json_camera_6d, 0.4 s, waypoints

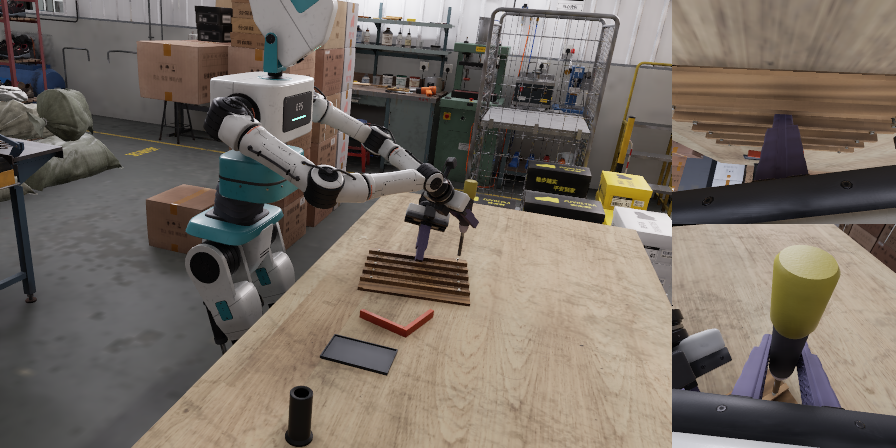R 389 -9 1635, 57 43 70, 63 31 -71, 30. L 247 101 1658, -24 86 -45, 96 26 -1, 0. Base. Camera 678, 7 -94 -35
{"right": {"position": [0.389, -0.009, 1.635], "rotation": [0.523, -0.847, 0.095, 0.632, 0.311, -0.710], "gripper": 0.030}, "left": {"position": [0.247, 0.101, 1.658], "rotation": [-0.109, 0.438, 0.893, 0.964, 0.264, -0.012], "gripper": 0.000}, "base": [0.000, 0.000, 0.000]}

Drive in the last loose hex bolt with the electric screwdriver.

{"right": {"position": [0.389, -0.003, 1.638], "rotation": [0.524, -0.846, 0.095, 0.632, 0.312, -0.710], "gripper": 0.000}, "left": {"position": [0.245, 0.114, 1.666], "rotation": [-0.109, 0.412, 0.905, 0.963, 0.268, -0.007], "gripper": 0.000}, "base": [0.000, 0.000, 0.000]}
